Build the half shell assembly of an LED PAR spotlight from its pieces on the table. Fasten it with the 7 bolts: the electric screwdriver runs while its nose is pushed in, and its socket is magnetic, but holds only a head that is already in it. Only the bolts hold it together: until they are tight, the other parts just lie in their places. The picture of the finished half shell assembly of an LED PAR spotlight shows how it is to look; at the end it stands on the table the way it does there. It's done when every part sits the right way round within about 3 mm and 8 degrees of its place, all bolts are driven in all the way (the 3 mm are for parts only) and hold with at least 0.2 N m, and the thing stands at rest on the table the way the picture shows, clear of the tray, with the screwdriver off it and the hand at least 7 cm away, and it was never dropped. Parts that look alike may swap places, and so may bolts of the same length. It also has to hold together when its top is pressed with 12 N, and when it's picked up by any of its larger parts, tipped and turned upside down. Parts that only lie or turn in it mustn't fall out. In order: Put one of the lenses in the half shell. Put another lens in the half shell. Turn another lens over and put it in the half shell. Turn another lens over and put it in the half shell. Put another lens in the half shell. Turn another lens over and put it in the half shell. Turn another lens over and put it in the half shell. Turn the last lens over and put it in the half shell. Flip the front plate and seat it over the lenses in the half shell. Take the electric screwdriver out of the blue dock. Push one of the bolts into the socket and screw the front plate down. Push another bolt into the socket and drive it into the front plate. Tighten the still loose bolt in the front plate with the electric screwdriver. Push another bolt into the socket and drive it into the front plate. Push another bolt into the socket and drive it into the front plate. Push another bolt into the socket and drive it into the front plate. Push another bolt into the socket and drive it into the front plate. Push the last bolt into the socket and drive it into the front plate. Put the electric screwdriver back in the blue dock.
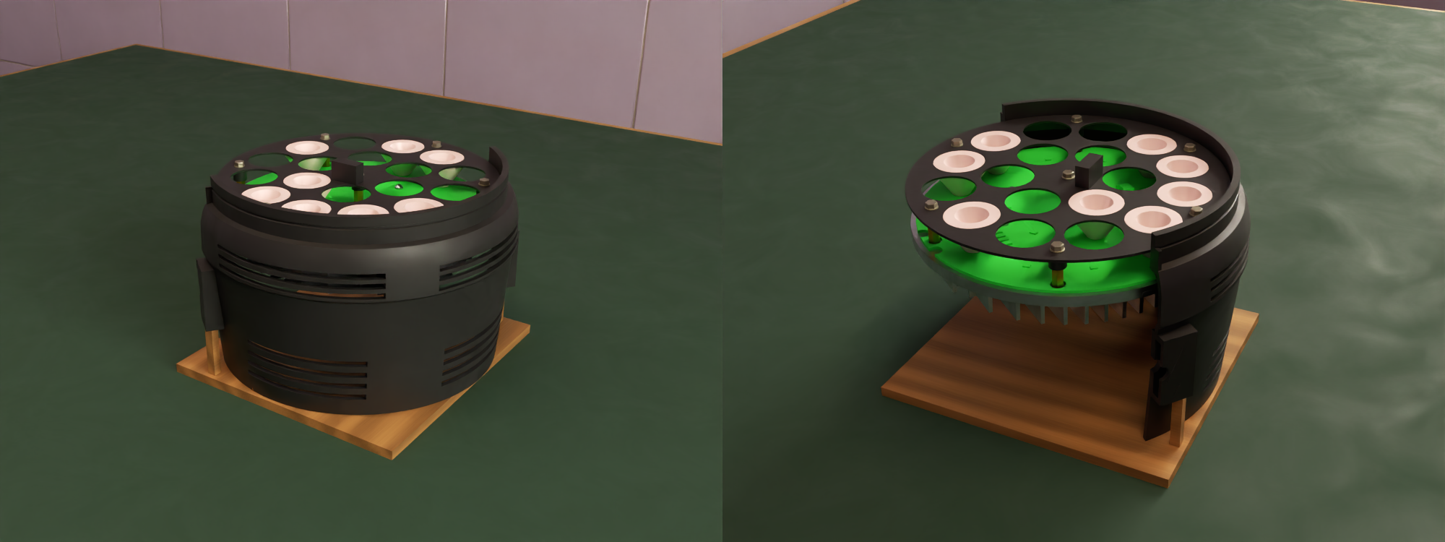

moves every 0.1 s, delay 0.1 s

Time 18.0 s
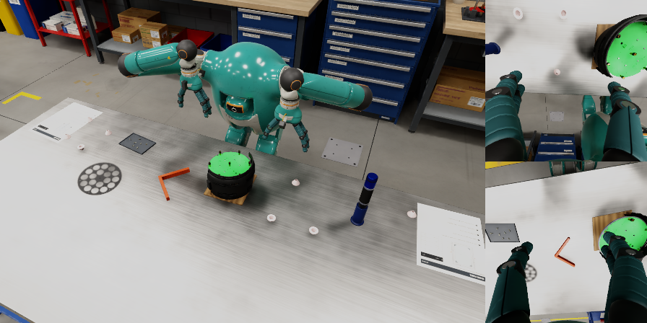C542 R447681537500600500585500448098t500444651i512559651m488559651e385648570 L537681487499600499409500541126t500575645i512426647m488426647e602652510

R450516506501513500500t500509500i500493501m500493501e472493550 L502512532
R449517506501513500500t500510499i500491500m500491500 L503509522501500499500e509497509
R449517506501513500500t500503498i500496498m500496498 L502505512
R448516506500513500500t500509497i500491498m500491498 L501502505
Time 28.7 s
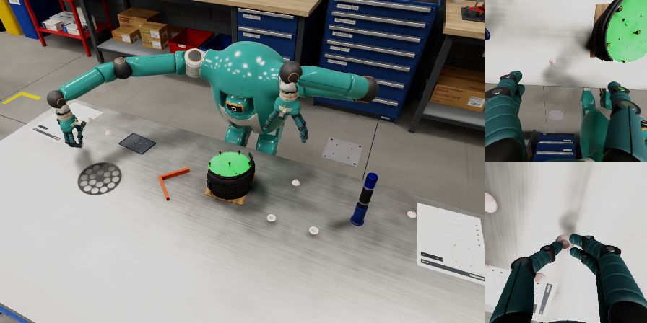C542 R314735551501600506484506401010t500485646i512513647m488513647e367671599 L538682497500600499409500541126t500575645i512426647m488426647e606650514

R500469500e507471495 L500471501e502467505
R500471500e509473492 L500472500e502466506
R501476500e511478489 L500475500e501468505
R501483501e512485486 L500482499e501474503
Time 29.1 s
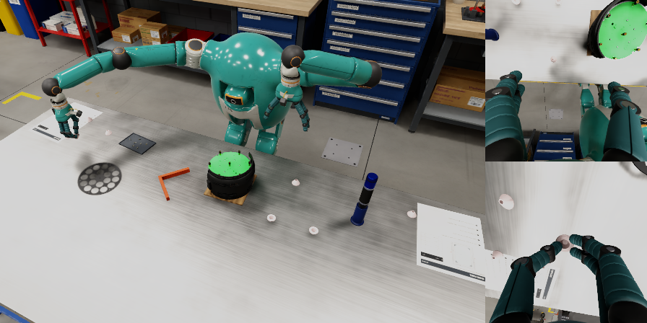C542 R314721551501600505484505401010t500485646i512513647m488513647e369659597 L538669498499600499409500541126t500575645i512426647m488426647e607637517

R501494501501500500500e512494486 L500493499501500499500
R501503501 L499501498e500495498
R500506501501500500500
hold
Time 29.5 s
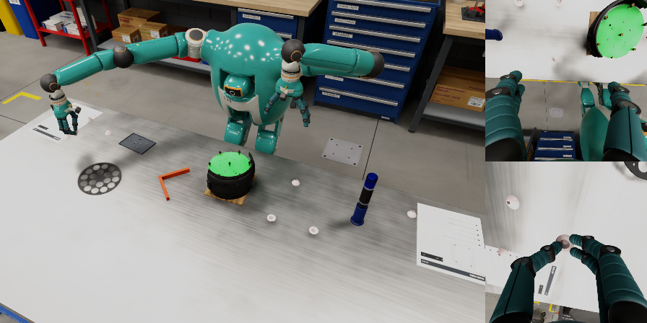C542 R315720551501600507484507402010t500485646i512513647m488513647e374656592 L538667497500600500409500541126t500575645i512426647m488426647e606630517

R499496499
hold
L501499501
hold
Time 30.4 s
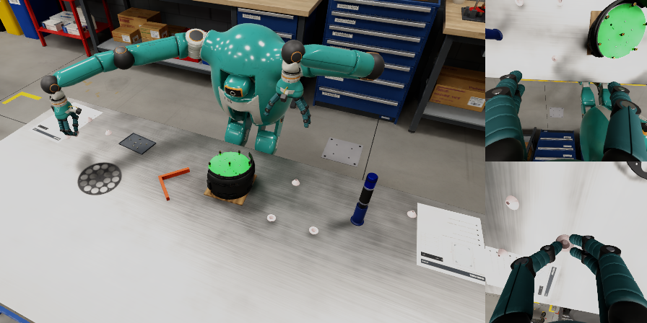C542 R315719551501600507484507401010t500485646i512513647m488513647e374655591 L539666497500600499409500541126t500575645i512426647m488426647e608630517

B502517500
B502520500
B502523500
B502526500
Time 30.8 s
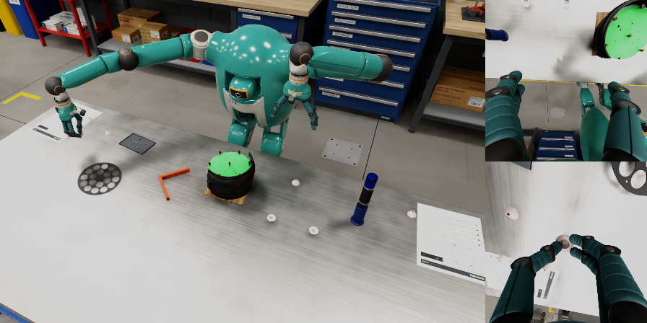C542 R322719546501600507484507401010t500485646i512513647m488513647e383655586 L546666493500600499409500541126t500575645i512426647m488426647e616630512

B503528500
B503531500
B504533500
B504535500
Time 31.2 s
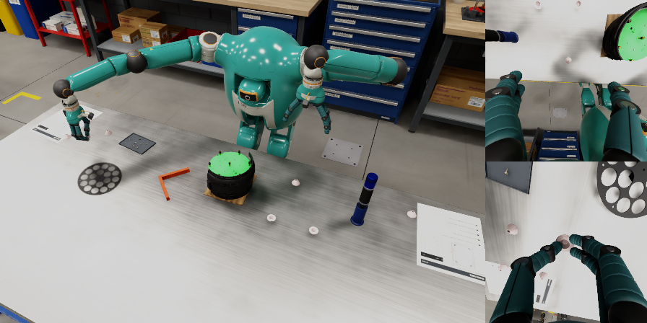C542 R333719540501600507484507401010t500485646i512513647m488513647e394655580 L557666486500600499409500541126t500575645i512426647m488426647e627630505

B503536501
B503537501
B504538500
B504539500
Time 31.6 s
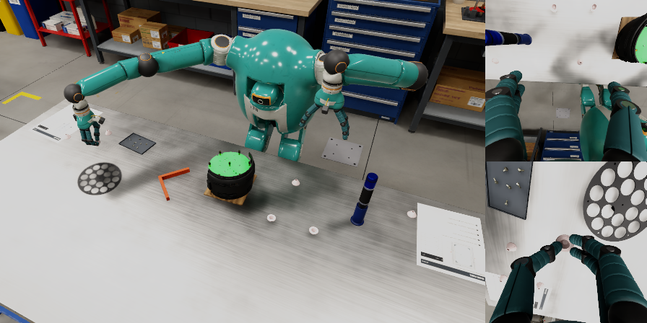C542 R347719532501600507484507401010t500485646i512513647m488513647e408655572 L571666478500600499409500541126t500575645i512426647m488426647e642630497

B504539500
B504539500
B504539500
R500500500 B504538500
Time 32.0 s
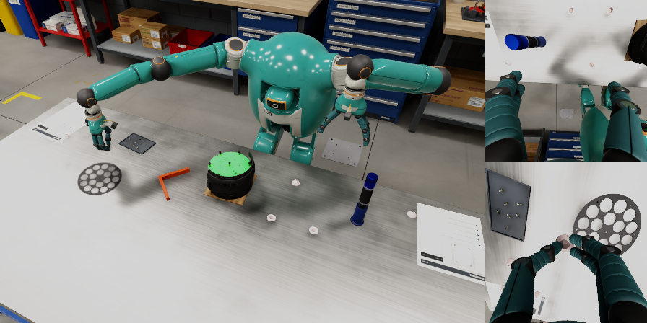C542 R362719523501600507484507401010t500485646i512513647m488513647e423655563 L586666470500600499409500541126t500575645i512426647m488426647e656630489

B504537500
B503536500
B503535500
B503533500
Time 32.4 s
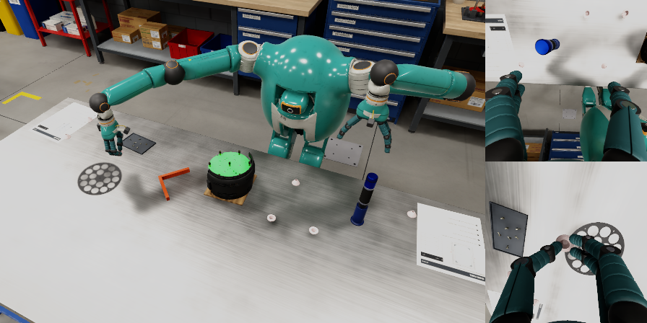C542 R376719515501600507484507401010t500485646i512513647m488513647e437655555 L600666462500600499409500541126t500575645i512426647m488426647e670630481

B503531500
B503528500
B503525500
B502522501
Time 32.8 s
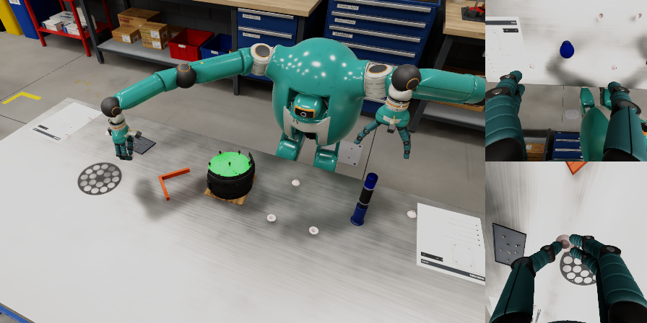C542 R386719509501600507484507401010t500485646i512513647m488513647e445655550 L610666456500600499409500541126t500575645i512426647m488426647e678630476

B502520501
B502517500
B501513499
B501509500
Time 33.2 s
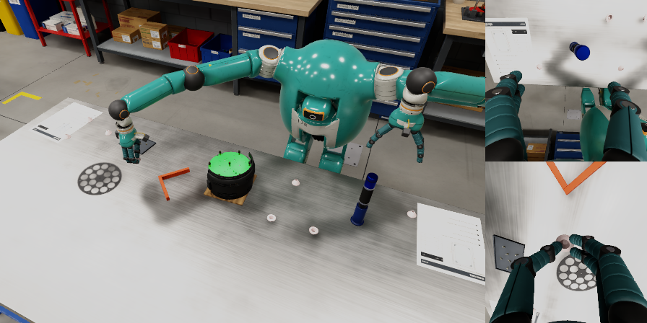C542 R395719504501600507484507401010t500485646i512513647m488513647e454655545 L618666451500600499409500541126t500575645i512426647m488426647e687630471

B501506500
hold
hold
hold
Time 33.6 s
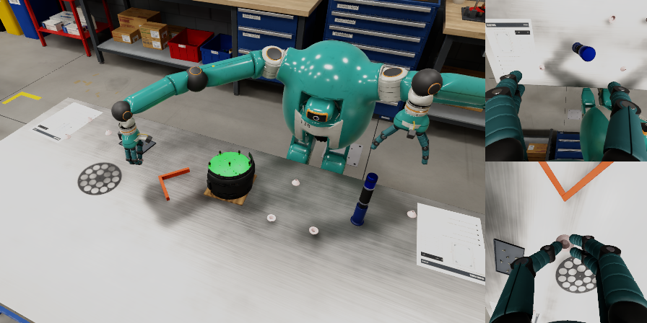C542 R396719503501600507484507401010t500485646i512513647m488513647e455655544 L620666450500600499409500541126t500575645i512426647m488426647e689630470

hold
hold
hold
hold
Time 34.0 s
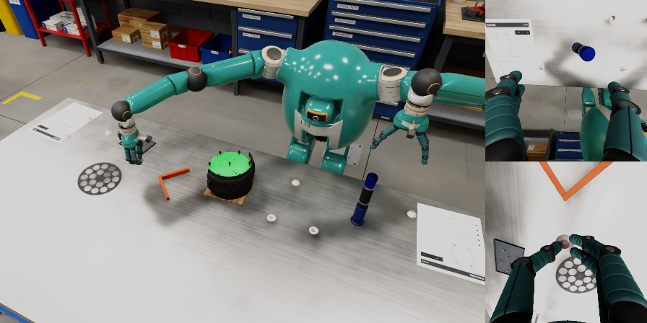C542 R396719504501600507484507401010t500485646i512513647m488513647e455655544 L620666450500600499409500541126t500575645i512426647m488426647e689630470

hold
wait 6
R503497498500498500500
R507492495500496499500
R514483490500492498500
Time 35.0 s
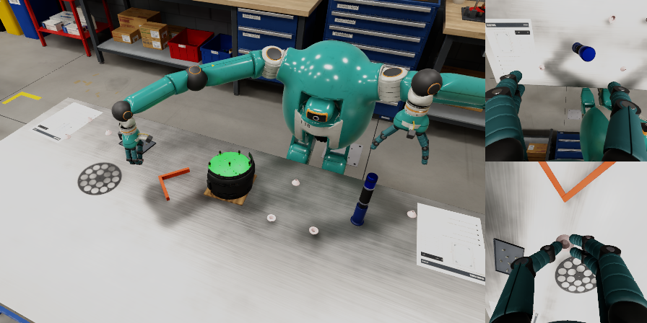C542 R397718502501600507487507401010t500485646i512513647m488513647e455654546 L620666450500600499409500541126t500575645i512426647m488426647e689630470

R522475484501487497500
R529469480501482496500
R534468478501479495500
R538469478501477495500
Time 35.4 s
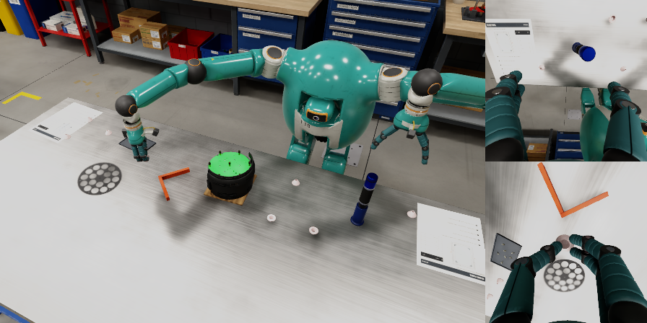C542 R409705495504600509512508401010t500485646i512513647m488513647e454647547 L620666450500600499409500541126t500575645i512426647m488426647e689630470

R542471478500476496500
R545473479500474496500e501483503
R547476481500472497500 Le500500500
R550482483499471497500e502490502
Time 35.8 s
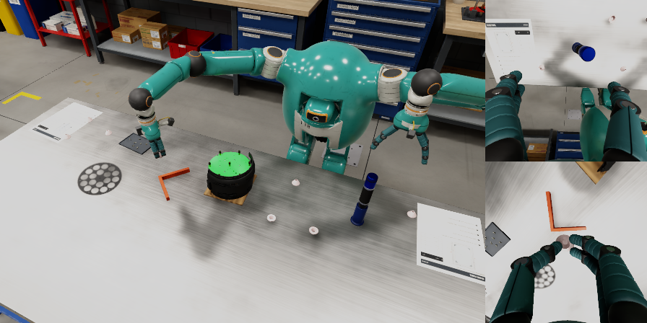C542 R429695486505599512550508413010t500485646i512513647m488513647e455640548 L620667450500600500409500541126t500575645i512426647m488426647e688631470

R552482485498470498500
R553498490499468499500
R554501492498467500500
R554507497497467502500
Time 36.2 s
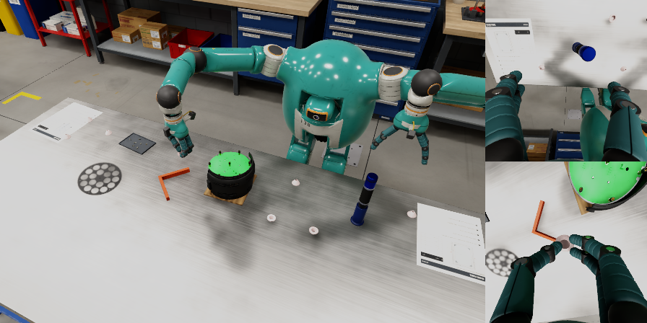C542 R448690481502599510580505440010t500485646i512513647m488513647e455638549 L620666450500600500409500541126t500575645i512426647m488426647e689629471

R552516501496468503500e497499507
R546523505496471503500 Le500503499
R540527507497474503500e497507505
R530521506497480502500
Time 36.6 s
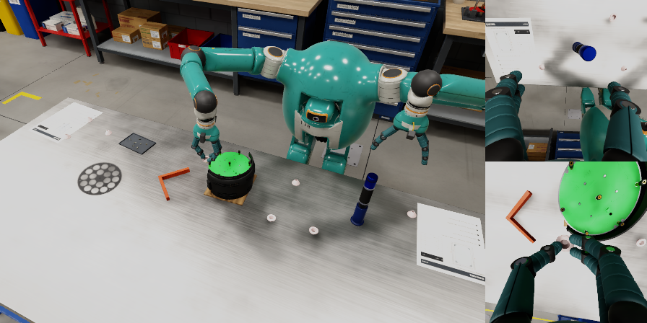C542 R471698482492600502599509486010t500485646i512513647m488513647e454638552 L620665450500600499409500541126t500575645i512426647m488426647e689630470

R520523506499487501500
R510509501499493501500
hold
hold
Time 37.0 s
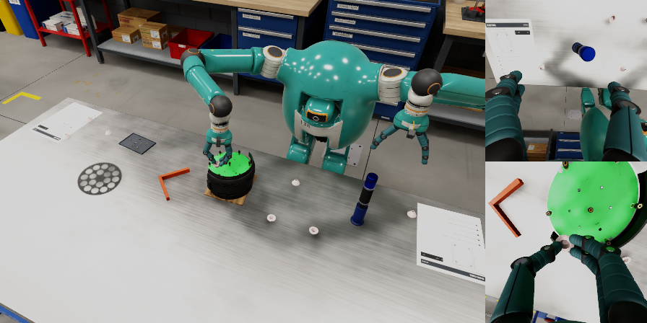C542 R477705484490599500599510499010t500485646i512513647m488513647e453641552 L620666450500600499409500541126t500575645i512426647m488426647e688630470

hold
hold
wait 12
R500502501
R500505501499500500500
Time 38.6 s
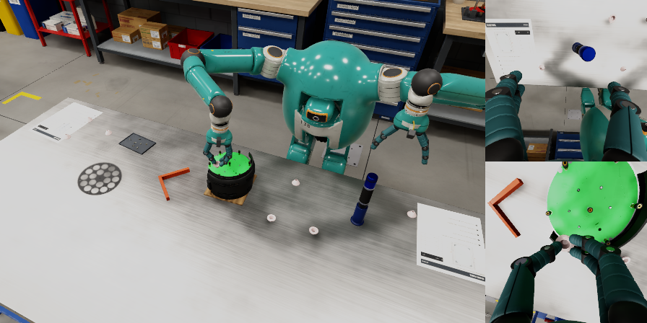C542 R477705484490599500599510499010t500485646i512513647m488513647e453641552 L620666450500600499409500541126t500575645i512426647m488426647e688630470

R499509500
R499511500
R500513500
R500513500
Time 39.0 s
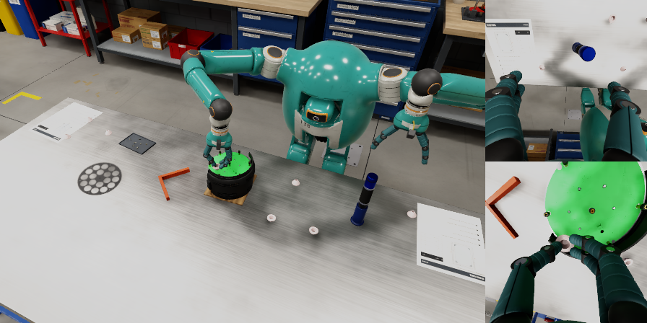C542 R476709484490599500599510499010t500485646i512513647m488513647e453643552 L620666450500600499409500541126t500575645i512426647m488426647e688630470

R500511500
R500508500
R500505500
R500503500
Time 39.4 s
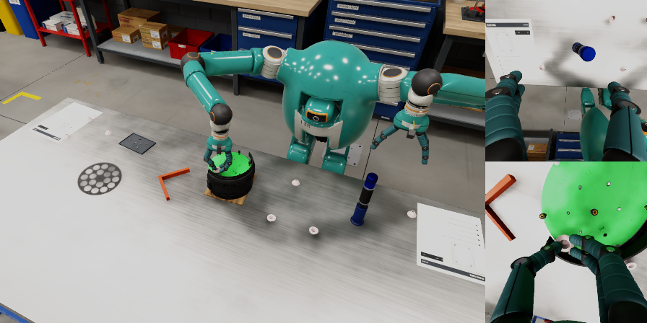C542 R476713484490599500599510499010t500485646i512513647m488513647e453644552 L620666450500600499409500541126t500575645i512426647m488426647e688630470

hold
hold
hold
R500500500
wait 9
R500501500
hold
R500502500
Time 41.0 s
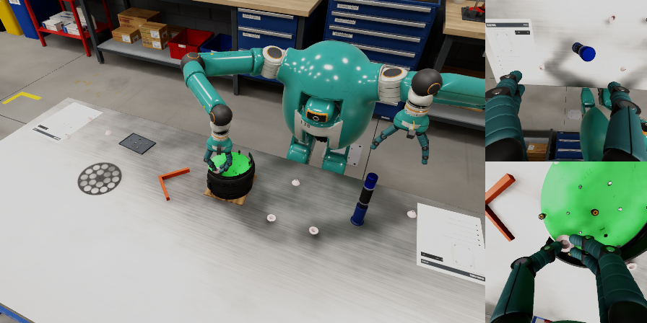C542 R476714484490599500599510499010t500485646i512513647m488513647e453645552 L620666450500600499409500541126t500575645i512426647m488426647e688630470

hold
R500501500
R500500500
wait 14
Rt500504498i500498499m500498499
Rt500500499i500501500m500501500
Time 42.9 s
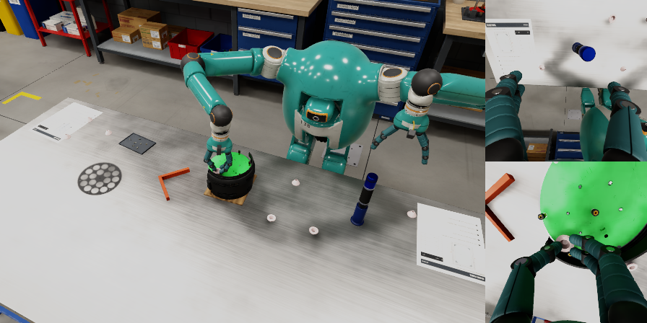C542 R476714484490599500599510499010t500485646i512513647m488513647e453645552 L620666450500600499409500541126t500575645i512426647m488426647e688630470

Rt500497500i500503500m500503500
Rt500496500i500504500m500504500
Rt500497500
hold
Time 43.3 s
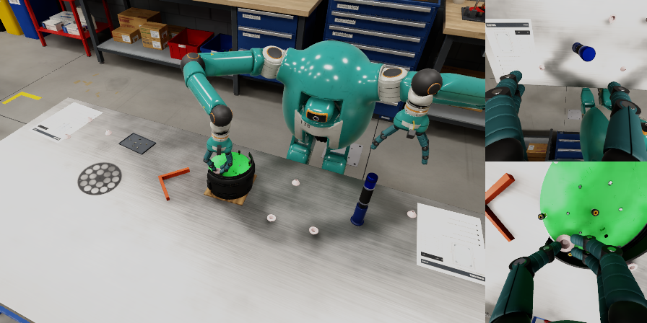C542 R476714484490599500599510499016t500483646i512516647m488516647e453645552 L620666450500600499409500541126t500575645i512426647m488426647e688630470

hold
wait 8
R500495500
R500490500
R500487500
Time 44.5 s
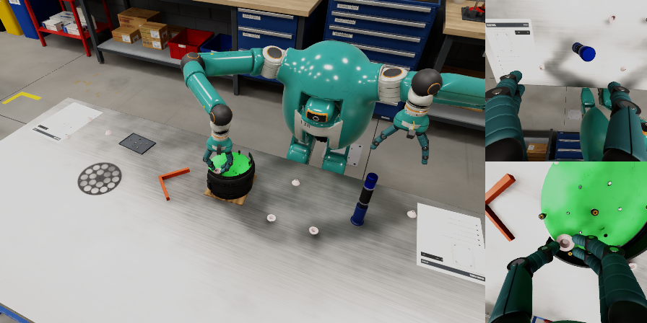C542 R476712484490599500599510499018t500482646i512517647m488517647e453644552 L620666450500600499409500541126t500575645i512426647m488426647e688630470

R500488500
R499492500
R499497500
hold
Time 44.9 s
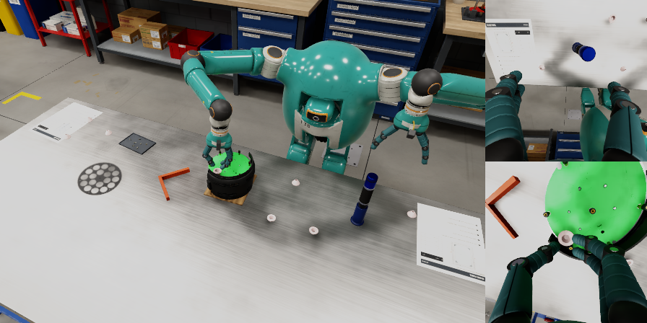C542 R476708484490599500599510499018t500482646i512517647m488517647e453643553 L620666450500600499409500541126t500575645i512426647m488426647e688630470

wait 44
R501497500
R501493499
R504487495500499500500
R507482490500498500500
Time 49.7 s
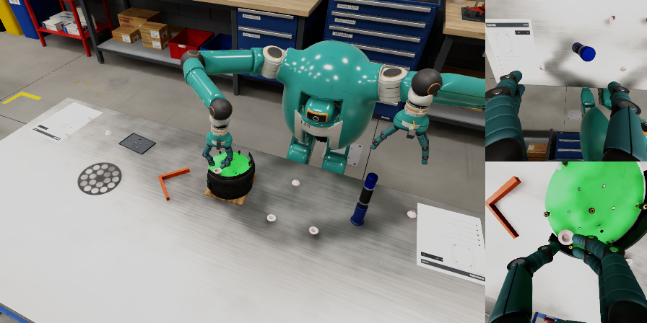C542 R477706484490599500599510499018t500482646i512517647m488517647e453642552 L620666450500600499409500541126t500575645i512426647m488426647e688630470

R514481481500495501500t500499500i500501500
R522483472500493501500
R529488466500492500500t500498500i500501500m500501500
R534496464499491500500t500499500e520500461
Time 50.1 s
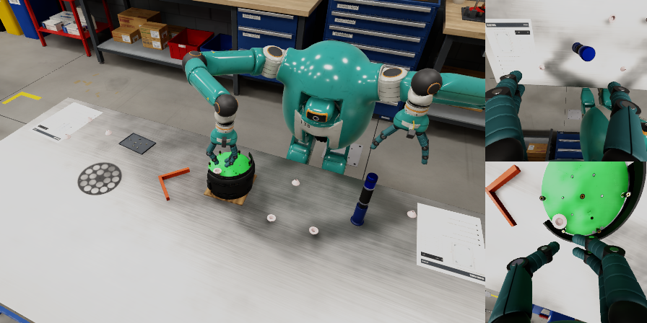C542 R484699474489599499599511507019t500481646i512518647m488517647e458641540 L620666450500600499409500541126t500575645i512426647m488426647e688630470

R536505465499490500500t500499500i500502500m500502500
R537512468500491500500i500501500m500501500
R539519472500492499500t500499500i500502500m500502500
R540524475500492499500i500501500
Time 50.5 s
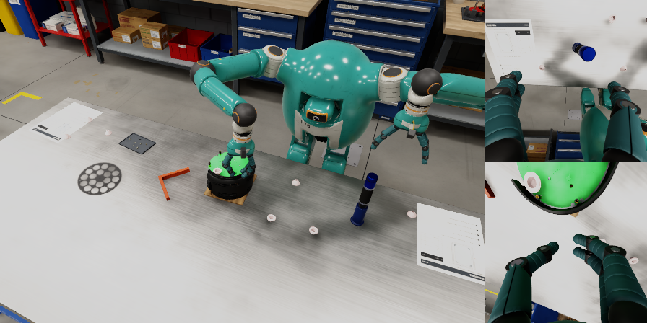C542 R498701462490599497598510518022t500480646i512519647m488519647e466643527 L620666450500600499409500541126t500575645i512426647m488426647e688630470

R539529479500492499500e524514472
R539532483500493499500
R535532486500494499500
R531530489500495499500
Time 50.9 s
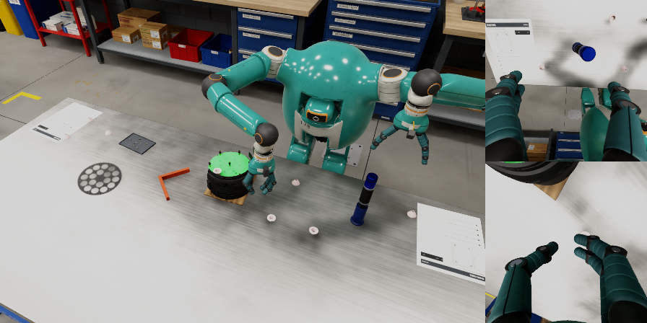C542 R517714451492600497595509531023t500479646i512520647m488520647e479651513 L620666450500600499409500541126t500575645i512426647m488426647e688630470

R524525492500496498500
R516518495
R508510498500499500500
R503504499500499500500
